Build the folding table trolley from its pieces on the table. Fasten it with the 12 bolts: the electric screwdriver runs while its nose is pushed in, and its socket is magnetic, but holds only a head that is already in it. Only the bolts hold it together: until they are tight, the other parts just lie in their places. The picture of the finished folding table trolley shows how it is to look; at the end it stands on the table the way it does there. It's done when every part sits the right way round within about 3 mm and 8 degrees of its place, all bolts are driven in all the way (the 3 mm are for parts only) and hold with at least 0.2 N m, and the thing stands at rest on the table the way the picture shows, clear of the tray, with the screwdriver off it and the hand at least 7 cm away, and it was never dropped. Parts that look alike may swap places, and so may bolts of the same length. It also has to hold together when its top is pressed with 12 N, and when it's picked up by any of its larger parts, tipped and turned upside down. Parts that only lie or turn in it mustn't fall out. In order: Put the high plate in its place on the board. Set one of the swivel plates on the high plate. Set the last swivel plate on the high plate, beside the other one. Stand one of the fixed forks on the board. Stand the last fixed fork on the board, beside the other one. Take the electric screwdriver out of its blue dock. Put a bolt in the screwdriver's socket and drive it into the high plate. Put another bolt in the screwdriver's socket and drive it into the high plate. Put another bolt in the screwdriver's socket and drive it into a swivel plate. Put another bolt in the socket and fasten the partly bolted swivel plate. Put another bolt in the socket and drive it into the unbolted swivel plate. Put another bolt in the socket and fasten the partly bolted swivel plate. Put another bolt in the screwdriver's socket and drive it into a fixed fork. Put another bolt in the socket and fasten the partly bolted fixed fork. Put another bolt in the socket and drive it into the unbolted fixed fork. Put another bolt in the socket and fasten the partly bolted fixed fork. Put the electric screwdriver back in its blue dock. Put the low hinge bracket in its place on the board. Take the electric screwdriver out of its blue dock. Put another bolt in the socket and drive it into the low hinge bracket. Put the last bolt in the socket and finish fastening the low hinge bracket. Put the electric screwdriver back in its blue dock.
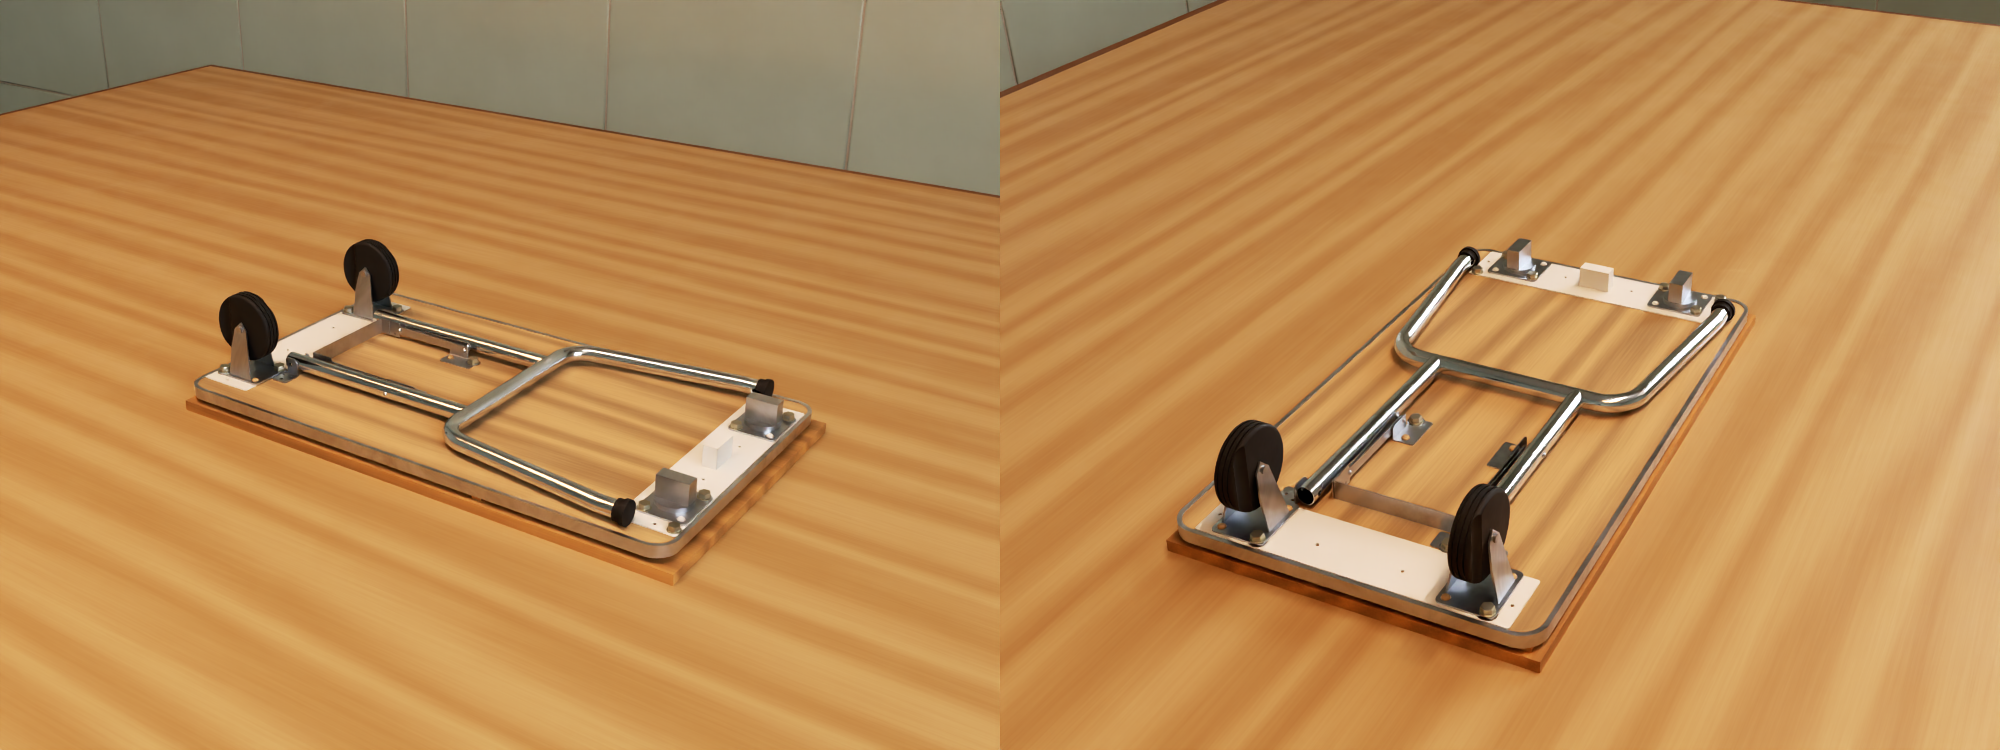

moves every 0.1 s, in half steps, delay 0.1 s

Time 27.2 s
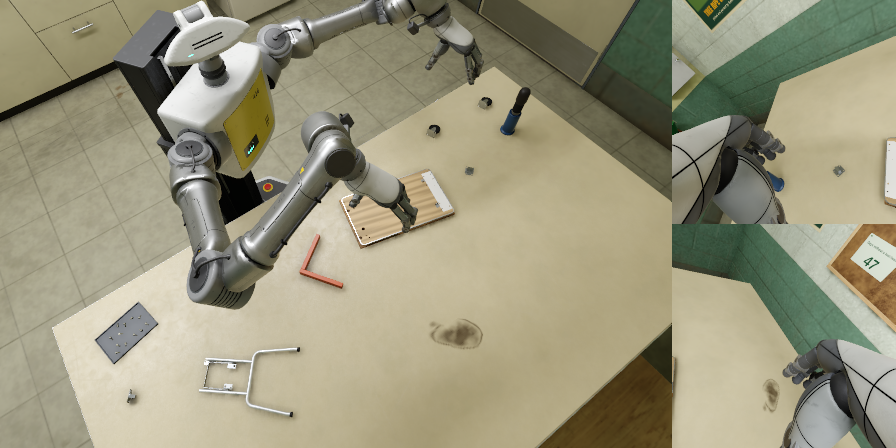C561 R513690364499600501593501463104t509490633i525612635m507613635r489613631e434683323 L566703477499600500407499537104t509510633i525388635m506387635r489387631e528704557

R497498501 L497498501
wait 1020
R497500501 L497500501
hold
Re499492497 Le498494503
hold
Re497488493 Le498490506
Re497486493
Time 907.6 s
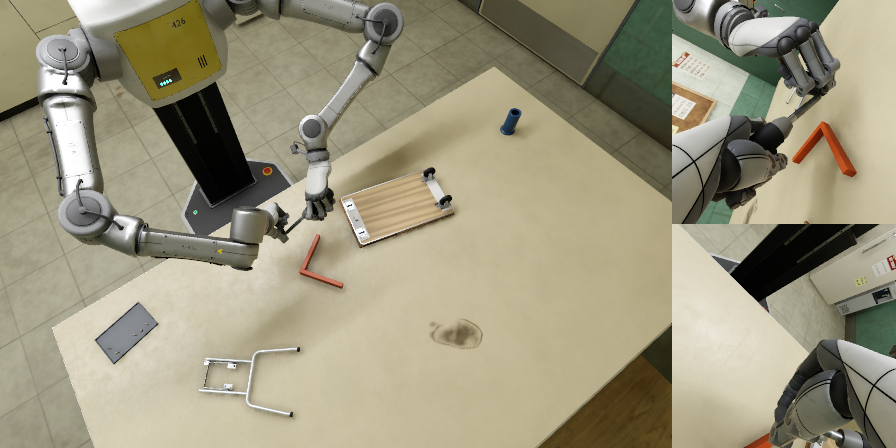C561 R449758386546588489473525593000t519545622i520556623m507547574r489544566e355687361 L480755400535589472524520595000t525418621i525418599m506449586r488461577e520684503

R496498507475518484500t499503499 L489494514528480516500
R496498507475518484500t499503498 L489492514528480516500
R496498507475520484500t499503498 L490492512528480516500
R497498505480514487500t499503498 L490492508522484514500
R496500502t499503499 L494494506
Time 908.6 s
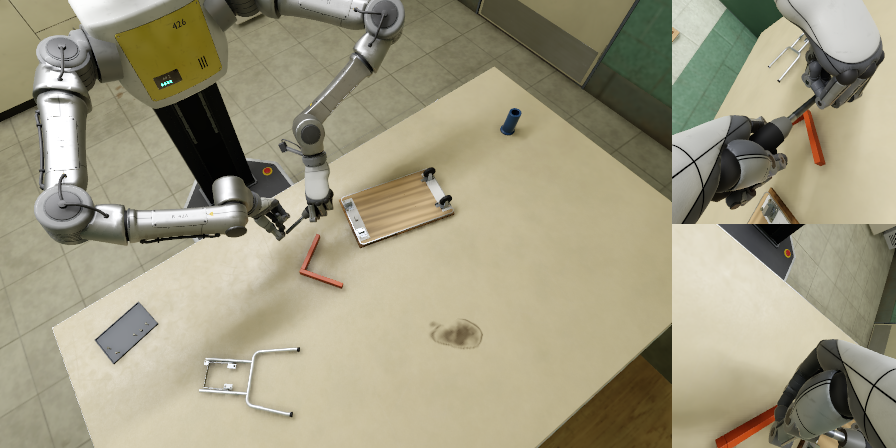C561 R448759385554571454500554584000t519545622i520556623m507547574r489544566e351678358 L476755405520598507502492600000t525418621i525418599m506449586r488461577e520672492

R490502496i500498499
R492502497
hold
hold
hold
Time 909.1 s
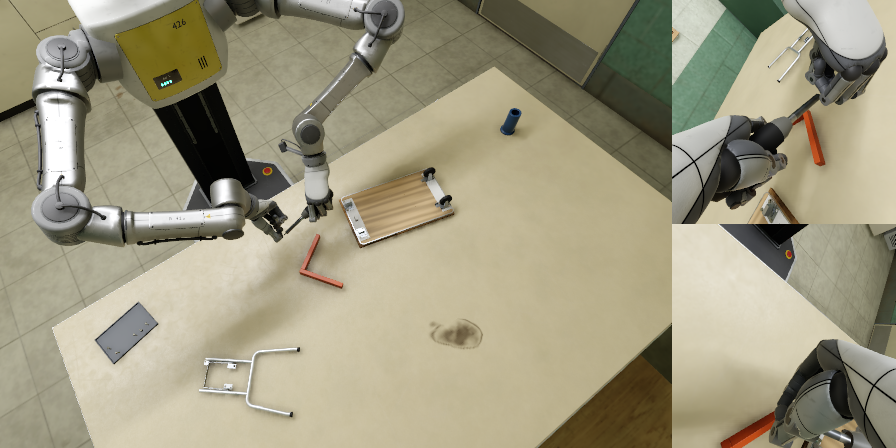C561 R446760384554571455500554584000t519545622i520556623m507547574r489544566e349678358 L476755405520598507502492600000t525418621i525418599m506449586r488461577e520672492

hold
hold
hold
hold
hold
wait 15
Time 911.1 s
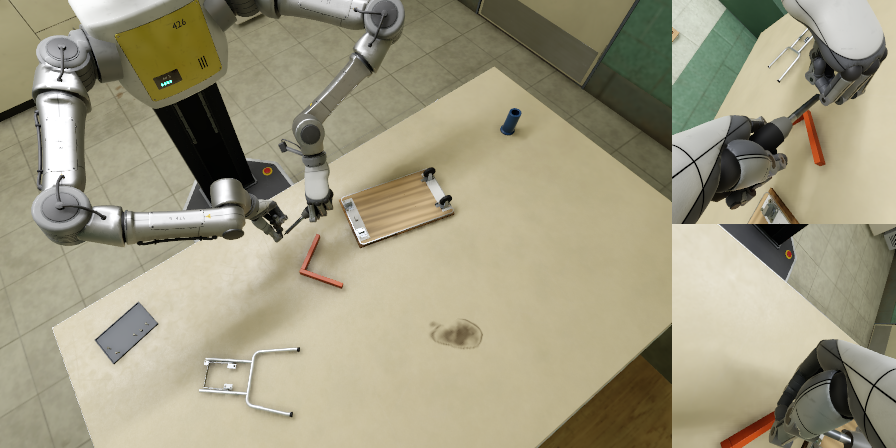C561 R446760384554571455500554584000t519545622i520556623m507547574r489544566e349678358 L476755405520598507502492600000t525418621i525418599m506449586r488461577e520672492

hold
hold
hold
hold
hold
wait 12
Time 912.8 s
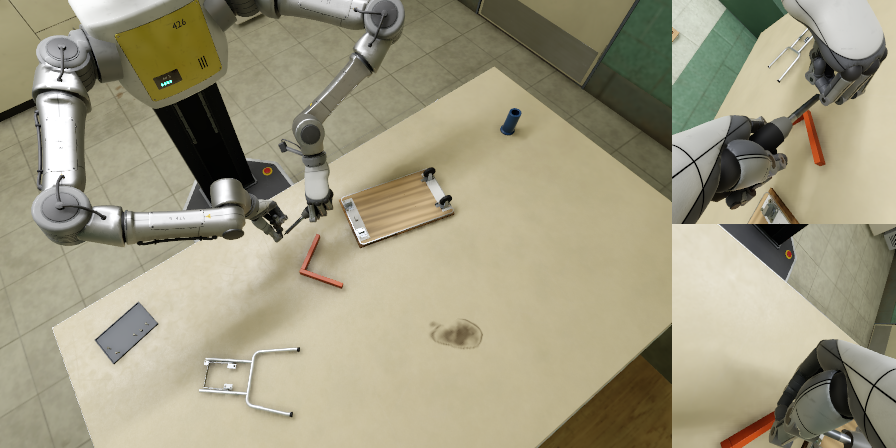C561 R446760384554571455500554584000t519545622i520556623m507547574r489544566e349678358 L476755405520598507502492600000t525418621i525418599m506449586r488461577e520672492

hold
hold
hold
hold
hold
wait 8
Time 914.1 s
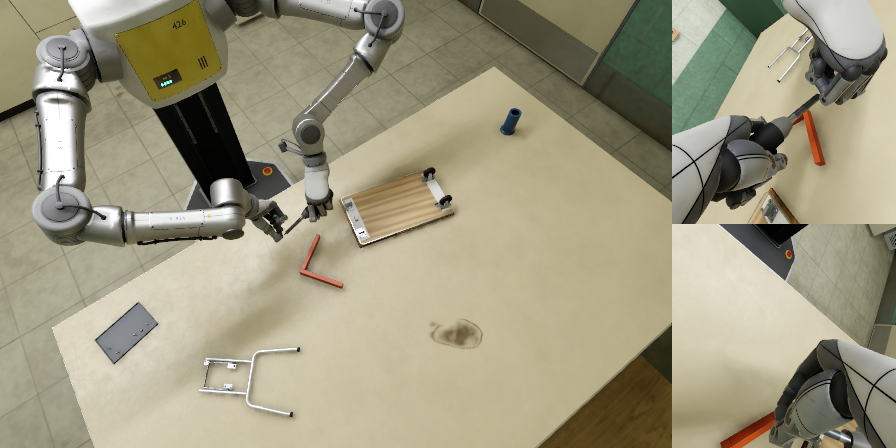C561 R446760384554571455500554584000t519545622i520556623m507547574r489544566e349678358 L476755405520598507502492600000t525418621i525418599m506449586r488461577e520672492

hold
hold
hold
hold
hold
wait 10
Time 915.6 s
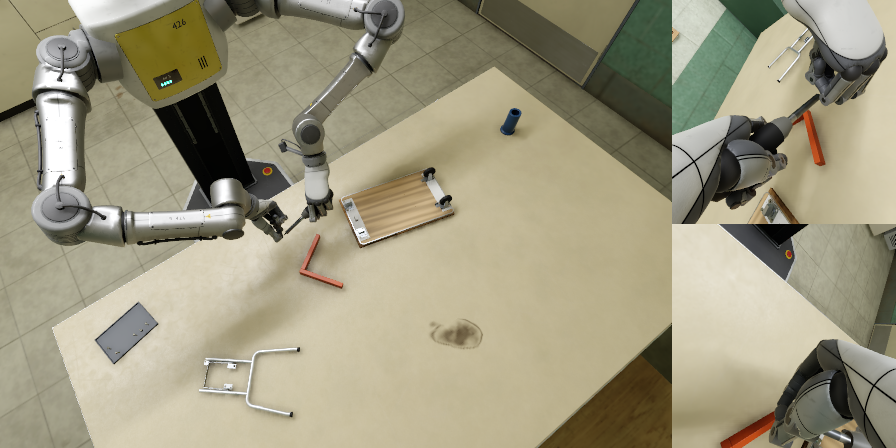C561 R446760384554571455500554584000t519545622i520556623m507547574r489544566e349678358 L476755405520598507502492600000t525418621i525418599m506449586r488461577e520672492

hold
hold
hold
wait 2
R489496502t500501499 L506490506
R469490504t500499500i500501500m500500502r500500502 L522480514
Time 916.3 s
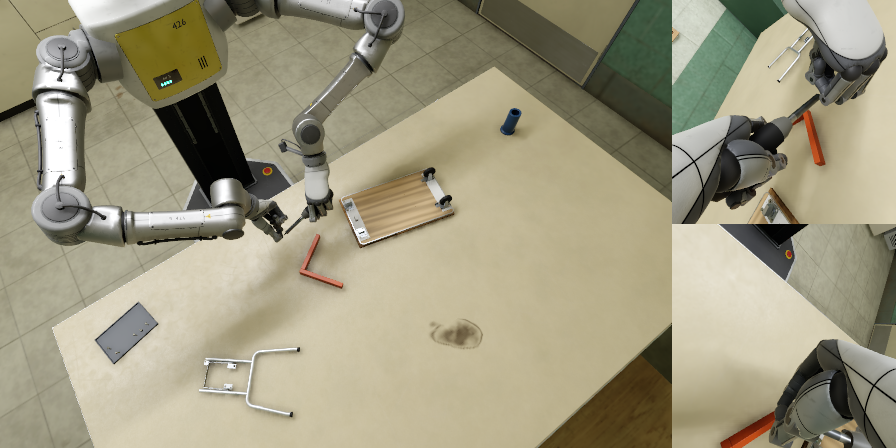C561 R446760385554571455500554584000t519545622i520556623m507547574r489544566e349678358 L477755405520598507502492600000t525418621i525418599m506449586r488461577e520672492

R448484500503500507500t499495500i499505500m500499504r500499504 L539470520502500497500e509460523
R432482487510500518500t499494501i499506501m500499504r500499505e455484493 L558462521508500488500
R422480474518502528500m500500503 L569458518511498483500
R419482463520504532500t500498500m500500502 L579456515513498480500
R419490456522504533500 L580464516516498479500
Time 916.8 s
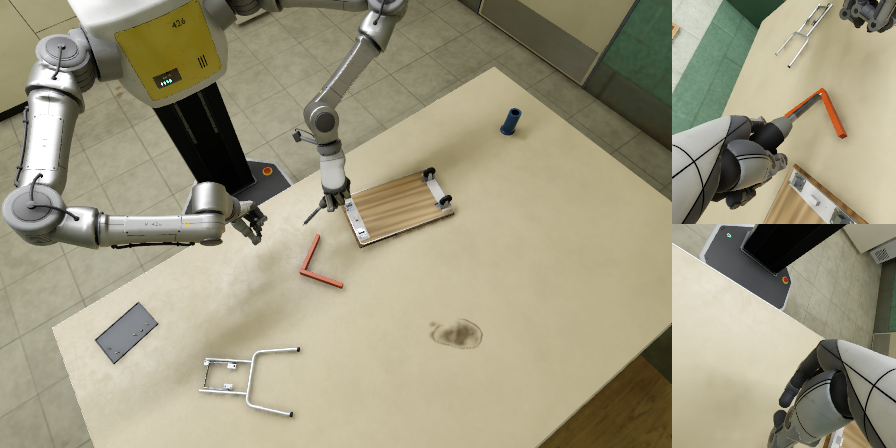C561 R429756381542582461493546589000t518540623i519562624m507547579r489543571e339674356 L492747410529595513500486599000t525418621i525418599m506449586r488461577e522660498

R421488449521502530500 L585460512514496478500
R419490448519502529500 L585462512514496478500
R417492447518504528500 L587462513514498478500
R420492447515504524500 L587462513515498476500
R423494446514504523500 L587468513515498476500e494472491
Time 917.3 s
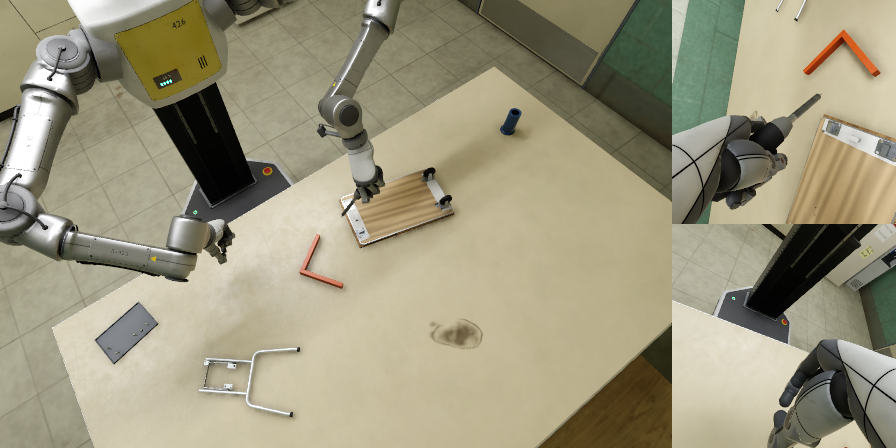C561 R407754368518596477486526596000t518540622i519562624m507546580r489543571e327672355 L516737414547584526494473596000t525418621i525418599m506449586r488461577e521649501

R424496444513504520500 L587470513515498476500
R425498443511504519500 L586470510515498476500
R424500444511502516500 L586472507517496477500
R423500446509502515500e485494502 L588476507517498477500
R423502446507504512500 L588476507516498475500
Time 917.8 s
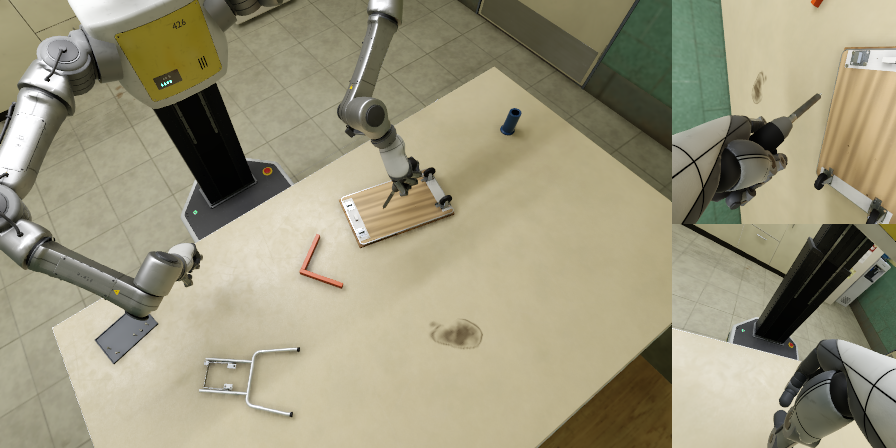C561 R386754353502599488486512598000t518540622i519562624m507546580r489543571e319671356 L541730417562567540485460591000t525418621i525418599m506449586r488461577e520644499

R422502443505504510500 L587478508516498475500
R421508442505502510500 L589482509517498473500e493506467
R423510442505502508500 L592490509520498472500
R426512441503504507500 L586506507519498474500
R430512446501504506500 L568530508516500475500
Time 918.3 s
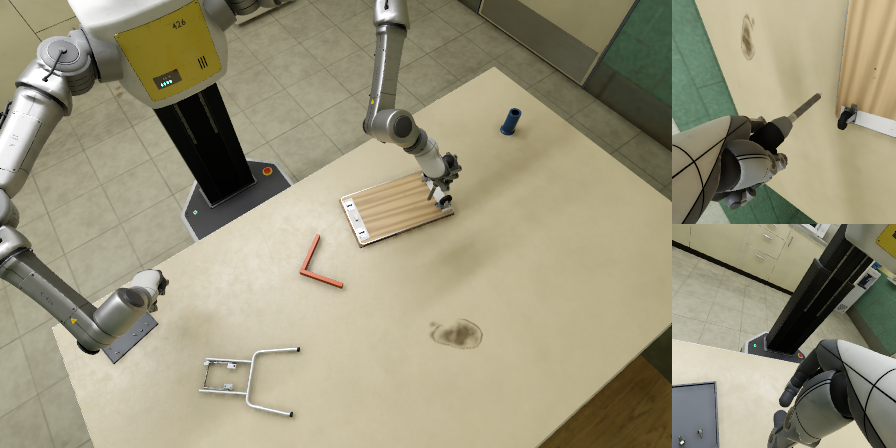C561 R363756335493600495489505599000t518540622i519562624m507546580r489543571e311671357 L569726420575540553470449581000t525418621i525418599m506449586r488461577e518646490

R436516455 L546548510512500481500
R442522461499502502500 L521558508505500492500
R454526468499502502500 L503558507e496542476
R468532480499502502500 L495552504498502499500
R483534489 L495542504
